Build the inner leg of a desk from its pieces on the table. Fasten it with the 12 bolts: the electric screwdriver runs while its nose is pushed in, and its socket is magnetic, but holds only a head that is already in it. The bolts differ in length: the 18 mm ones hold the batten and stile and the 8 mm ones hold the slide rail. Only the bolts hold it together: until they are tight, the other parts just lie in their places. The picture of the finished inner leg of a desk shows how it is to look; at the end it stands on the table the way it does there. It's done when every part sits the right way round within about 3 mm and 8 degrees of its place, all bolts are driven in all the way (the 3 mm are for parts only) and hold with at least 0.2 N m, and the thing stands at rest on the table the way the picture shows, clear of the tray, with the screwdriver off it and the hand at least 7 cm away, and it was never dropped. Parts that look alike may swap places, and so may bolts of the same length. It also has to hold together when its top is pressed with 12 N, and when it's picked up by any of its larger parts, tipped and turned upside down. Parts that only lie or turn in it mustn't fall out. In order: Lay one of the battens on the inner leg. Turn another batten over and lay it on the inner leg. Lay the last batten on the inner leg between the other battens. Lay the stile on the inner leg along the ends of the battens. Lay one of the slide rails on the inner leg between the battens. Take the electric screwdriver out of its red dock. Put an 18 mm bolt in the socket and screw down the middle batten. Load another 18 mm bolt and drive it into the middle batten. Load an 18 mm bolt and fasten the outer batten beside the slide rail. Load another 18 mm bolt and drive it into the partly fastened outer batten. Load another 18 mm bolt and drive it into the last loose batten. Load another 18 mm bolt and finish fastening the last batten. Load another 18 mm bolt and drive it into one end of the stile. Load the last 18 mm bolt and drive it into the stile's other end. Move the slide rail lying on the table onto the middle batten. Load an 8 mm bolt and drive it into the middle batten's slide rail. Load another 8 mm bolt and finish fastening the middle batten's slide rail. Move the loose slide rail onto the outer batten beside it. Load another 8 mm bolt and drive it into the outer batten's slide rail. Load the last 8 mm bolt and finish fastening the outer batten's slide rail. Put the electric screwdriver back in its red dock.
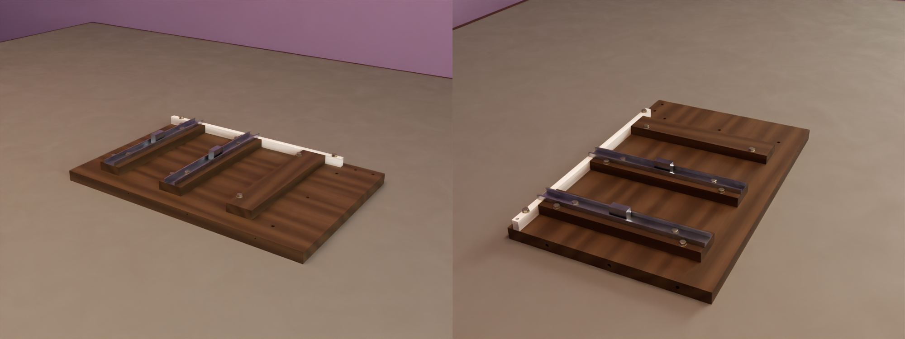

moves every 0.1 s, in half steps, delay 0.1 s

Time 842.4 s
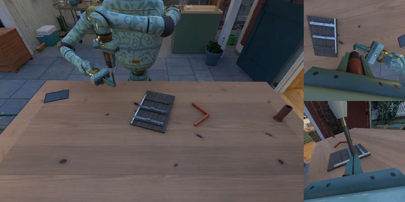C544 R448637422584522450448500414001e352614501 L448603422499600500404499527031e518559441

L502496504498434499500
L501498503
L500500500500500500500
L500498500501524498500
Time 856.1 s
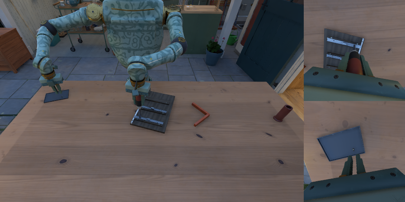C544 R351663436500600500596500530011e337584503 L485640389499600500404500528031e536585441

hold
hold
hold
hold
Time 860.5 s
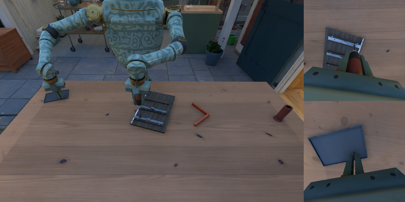C544 R350673436500600500594500533006e339589501 L485638389500600500403500524031e536584440

R501504503
hold
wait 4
R499498502500500500494
hold
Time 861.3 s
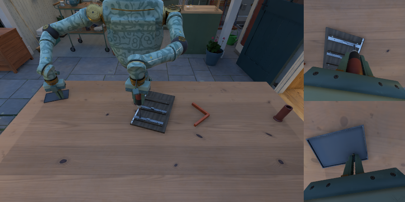C544 R350674436500600500594500533006e339589502 L485638389500600500403500524031e536584440

R500500500
R502500501499500502500
hold
hold
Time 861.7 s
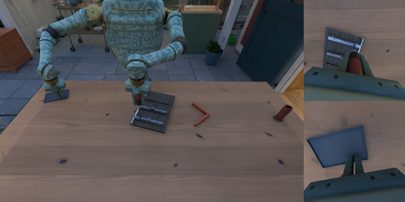C544 R350674436500600500594500533002e339589502 L485638389500600500403500524031e536584440

R500498500
hold
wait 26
R500492500 L499484502
R502476501 L498458503
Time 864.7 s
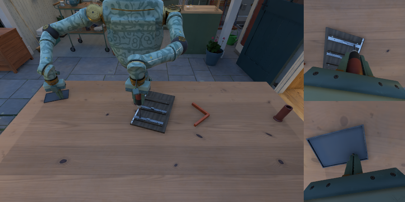C544 R350674436500600500594500533002e339589502 L485637389500600500403500524031e536583440

R504456500501496498500 L488438512500504500500
R512440500499488497500 L474430526500508500500
R525444497495472492500 L459430540500512500500
R541460495490456487500 L449430548500516500500
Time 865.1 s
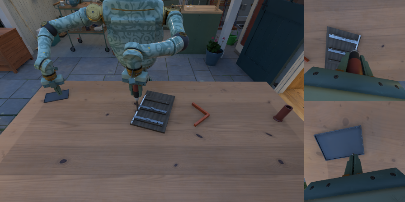C544 R353663435502600498590499543002e337584503 L480623394499600499404500529031e536576439

R551476494486444484500 L444430553502520501500
R557484495482438484500 L441428553503520499500
R560486494479436485500 L441426553501518498500
R560486494478436486500 L440428555500518500500
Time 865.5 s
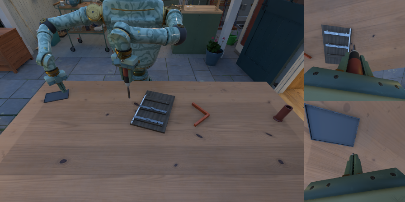C544 R365659434516598490562498578002e336581505 L468608405500600500409500542031e531566439

R560488494474438489500 L442438556500518500500
R560486494471438489500 L443454554500514500500
R558484493469438490500 L444474553502508501500
R558484493468440492500 L449492548
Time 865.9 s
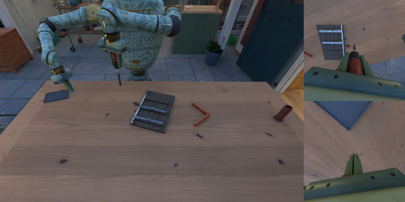C544 R378656432530593481520514597002e336581506 L455598416500600500414500551031e522559440

R558484493466440493500 L465500535
R560484494464442494500 L485500517
R561484493460444496500
R559484492457444497500e500502496
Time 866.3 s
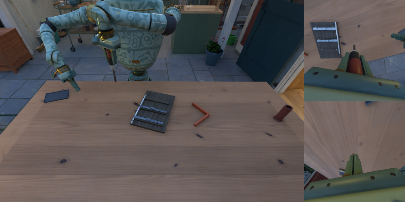C544 R391652431544585472478540589002e336581507 L451598421499600501414499551031e519558440

R558486493456446499500
R558486493456448499500
R560486494455450501500
R560484494450452502500
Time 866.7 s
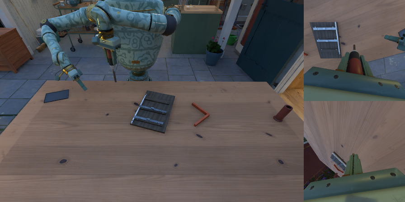C544 R404650429556575466448564557002e337584505 L451598421499600501414499551031e519558440

R558484493449454504500
R560486494449456504500
R558484493446456504500
R556482492445460506500
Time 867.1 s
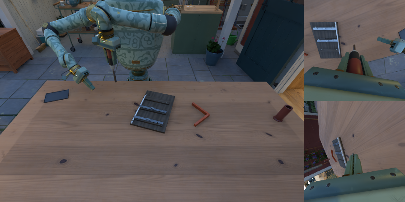C544 R416647427567562460435575508002e338589504 L451598421499600501414499551031e519558440

R555480494441462508500
R557480495441464508500
R557482495441466508500
R557484495438470509500
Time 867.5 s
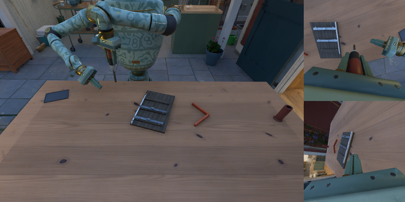C544 R428643425575548455435563458002e341596502 L451598421499600501414499551031e519558440

R555484494437472511500
R555482494437474511500
R555482494437476511500
R554484496437480511500
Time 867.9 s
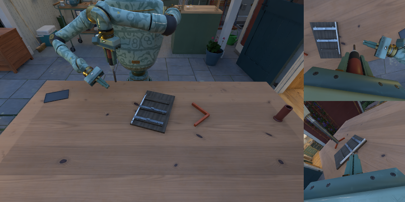C544 R440640424581532451443529423002e346605500 L451598421499600501414499551031e519558440

R546486498447486510500
R533490497463490507500
R520492498476494504500
hold
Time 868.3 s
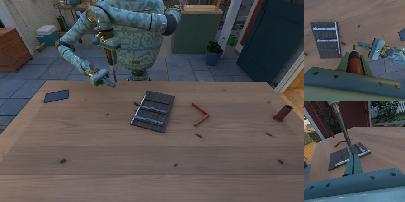C544 R448638422584522450449501414002e350613500 L451598421499600501414499551031e519558440

hold
hold
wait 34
L496500502
L491504504
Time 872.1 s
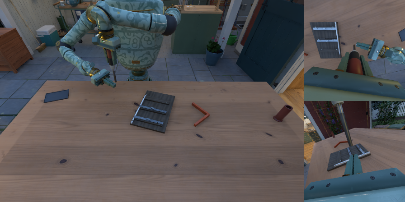C544 R448637423584521450449500414002e351613500 L451599421499600501414499551031e519559440

L487510506
L486512508
L490512508
L497510505
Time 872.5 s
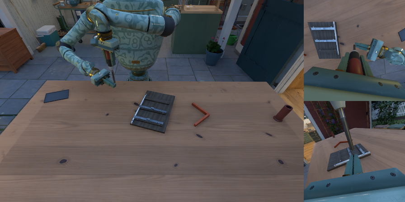C544 R448637423584521450449500414002e351613500 L448601422499600501414499551031e517560441

L501508503
L502506501
hold
L502500501
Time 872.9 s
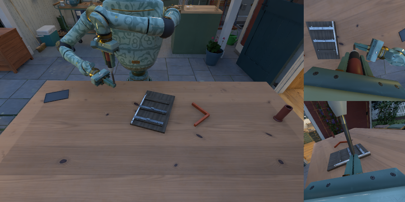C544 R448637423584521450449500414002e351613500 L448603422499600501414499551031e517562440

L502500501
hold
hold
L499498502498500499500
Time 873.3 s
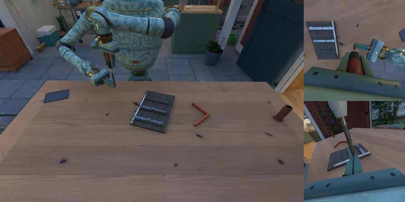C544 R448638423584522450449500414002e351613500 L448604422499600501414499551031e517562440

hold
hold
L500498500500514500500
L499500502499534502500
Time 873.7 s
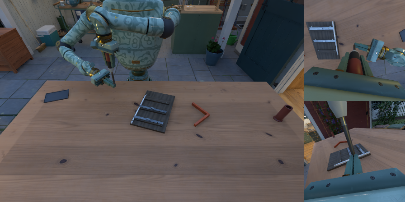C544 R448637423584522450449500414002e351613500 L448604422500600500416500555031e517562440

L499500502499548502500
L501498498500552500500
L503498499500550500500
L505498503497550501500
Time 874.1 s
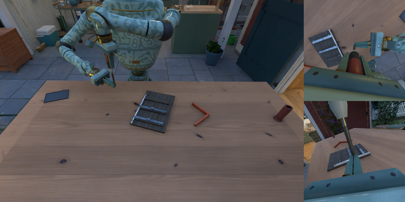C544 R448637423584521450449500414001e351613500 L448604422499600501442499581031e516566440

L503498507497550501500
L499498506498550499500
L496498502501520498500
L497498501503474499500
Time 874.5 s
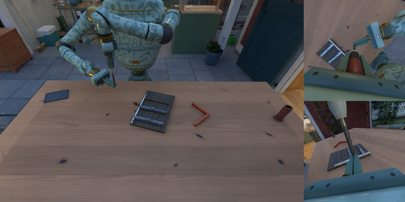C544 R448637423584522450449500414001e351613500 L448604423500600500468500595031e515569440

L500498500502440501500
L503498499500428500500
L503498499500426500500
L504498500499428502500e509482501
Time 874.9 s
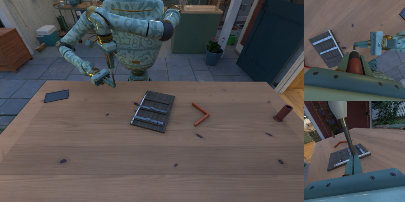C544 R448638423584522450449500414001e351613500 L448604422499600500427499568031e517564440

Re501496498 L503498502498428499500
L501498503498426499500
L499498502500426500500
L498494499500426500500
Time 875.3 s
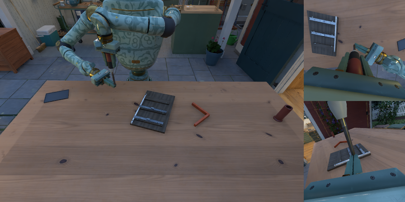C544 R448637423584521450449500414001e351613500 L448604422499600500402499519031e518559441

L500496500500450500500
L501498503500488500500
L502498501500518500500
L500496500500532500500
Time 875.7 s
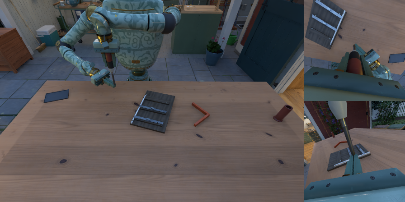C544 R448637423584521450449500414001e351613500 L448604422500600500400500504031e518557441

L500496500500526500500
L499496502498512499500
hold
L502496501
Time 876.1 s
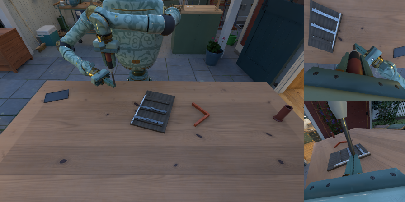C544 R448637423584521450449500414001e351612500 L448604422500600500401500516031e517558441

hold
hold
hold
hold
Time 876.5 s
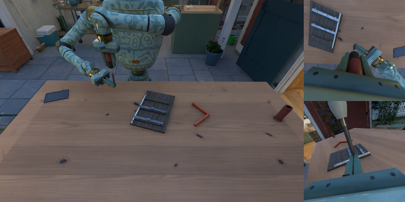C544 R448637423584521450449500414001e351613500 L448604422500600500401500516031e518558441

hold
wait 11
R500500500500500500522
hold
L502498501500500500500
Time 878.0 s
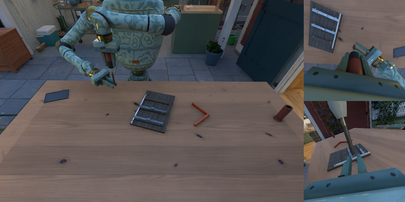C544 R448638422584521450449500414024e351613500 L448604422500600499401500516031e518558441

L499498502
R495498504 L506496499
R483498513 L518494490
R467498520501500506500 L538498481
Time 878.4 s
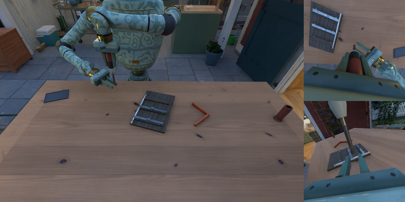C544 R446637424584521450449501414024e350612502 L450603421500600499401500516031e519558440

R450498523504500512500 L558506470500502500500
R442498518511498521500 L569516460500504500500
R445496506519498530500 L569526456500504500500
R445494494524500541500 L567532452500504500500
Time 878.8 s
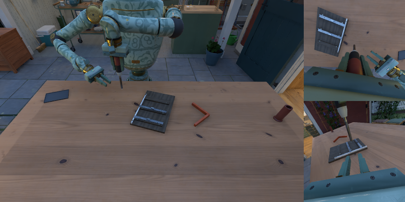C544 R435637427580538453449500414024e342597502 L463607413499600500402499518031e530563439

R438496486531500552500 L569532453500504500500
R433496482534500559500 L572530455500504500500
R432494481534502559500 L577532456500504500500
R433494482534500556500 L579534452500504500500
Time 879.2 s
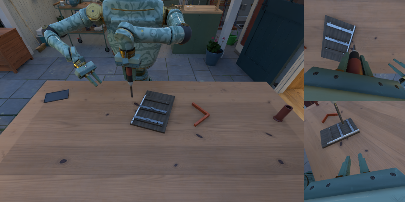C544 R421636424556575466449500414024e340588495 L478615402499600500402499521031e541570439

R435494483534500556500 L576534453498504499500
R436490486534500556500 L573532453498504499500
R436486486534498556500 L574532452500504500500
R439484488531498552500 L576536453500506500500
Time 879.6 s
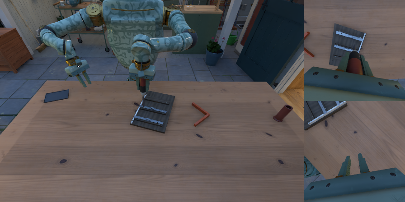C544 R406634420521597488448500414024e346584480 L495623392499600500403499524031e548577440

R455486493524498541500 L571534457
R473490498515498526500 L562528463498504499500
R489496503507498511500 L545520473
L530514481
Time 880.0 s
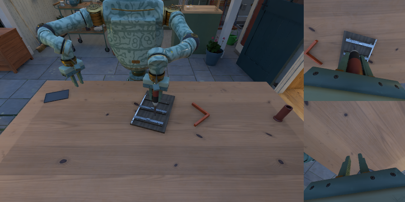C544 R399632419501600500449500414024e350580472 L508630383499600500404499527031e551581442

R501500503502500501500 L515506491
hold
hold
hold
hold
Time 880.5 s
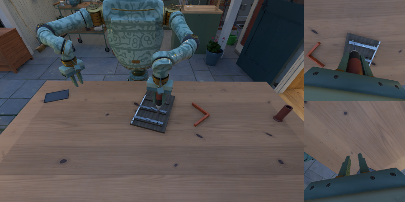C544 R399632419500600501449501414024e350580472 L510631382500600499404500527031e551582442

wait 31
L500506500
L499518497
L499524497
L499522497
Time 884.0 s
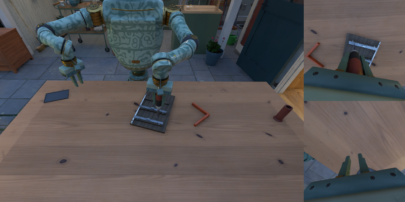C544 R399632419500600501449501414024e350580472 L510634381500600500404500527031e550583442

L500514500
L499506502
hold
L500500500
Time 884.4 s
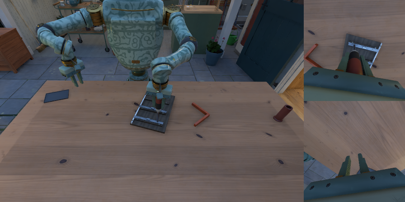C544 R399632419500600501449501414024e350580472 L510637381500600499404500527031e550585442

L500500500
L500502500
hold
hold
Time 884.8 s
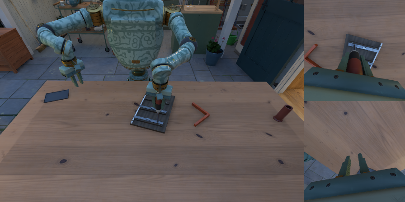C544 R399632419500600501449501414024e350580472 L510638381500600500404500527031e549585442

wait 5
L501498503
L501500503
hold
L499500502
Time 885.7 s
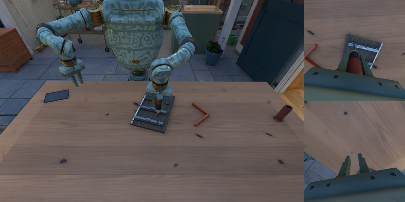C544 R399632419500600501449501414024e350580472 L510638381499600499404500527031e550585442

hold
hold
L502500501
hold
R500498500
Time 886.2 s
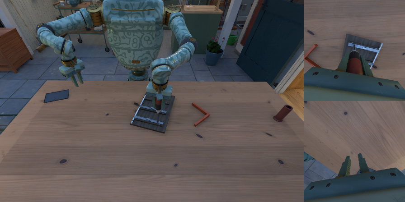C544 R399632419500600501449501414024e350580472 L510638381499600499404500527031e550585442

hold
L500504500
L500508500
L500510500
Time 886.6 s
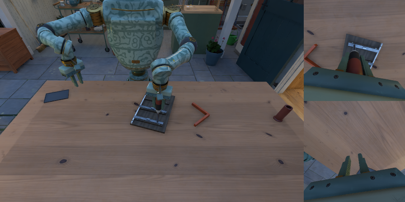C544 R399632419500600501449501414024e350580472 L510638381499600499404500527031e549585442

hold
hold
L503506499
hold
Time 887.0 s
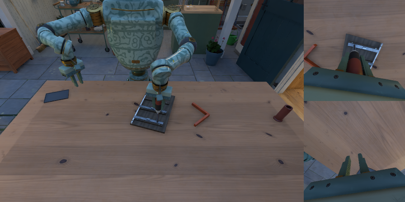C544 R399632419500600501449501414024e350580472 L510639381499600500404499527031e549586442

hold
hold
L502508501
hold
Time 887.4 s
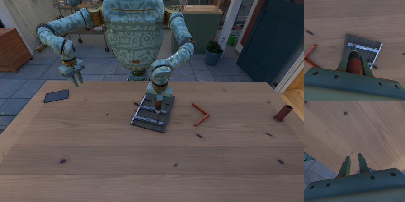C544 R399632419500600501449501414024e350580472 L510639381499600500404499527031e549586442

L503508499
L503508499
hold
L500510500
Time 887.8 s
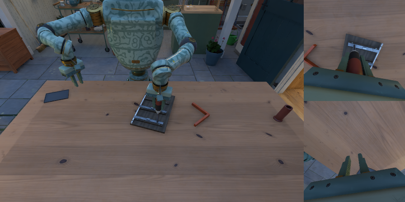C544 R399632419500600501449501414024e350580472 L510639381499600500404499527031e549586442

hold
hold
L503508499
hold
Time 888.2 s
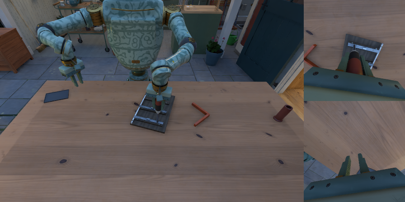C544 R399632419500600501449501414024e350580472 L510640381499600500404499527031e549586442

L503510499500500500500
hold
hold
hold
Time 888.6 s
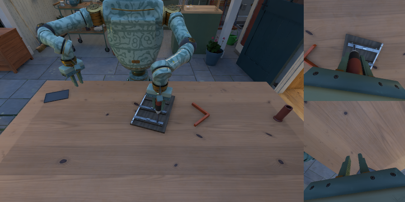C544 R399632419500600501449501414024e350580472 L510640381499600500404499527031e549586442

hold
hold
L502510501
hold
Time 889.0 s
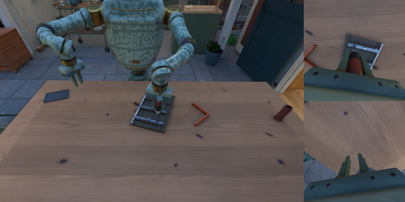C544 R399632419500600501449501414024e350580472 L510640381499600500404499527031e549586442

hold
hold
hold
hold
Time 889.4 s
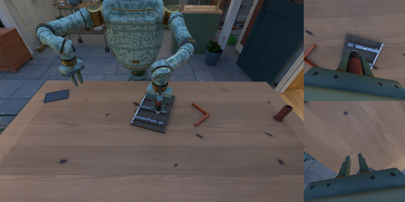C544 R399632419500600501449501414024e350580472 L510640381499600500404499527031e549586442

hold
L500504500
L500498500
L500496500500498500500
L500496500500496500500
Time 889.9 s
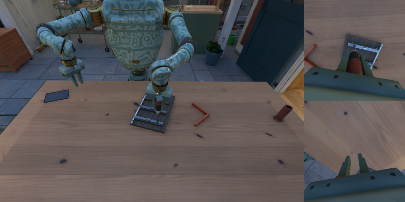C544 R399632419500600501449501414024e350580472 L510639381499600500404499527031e549586442

L500496500500494500500
L502494501
L501492503
L502490501498498499500
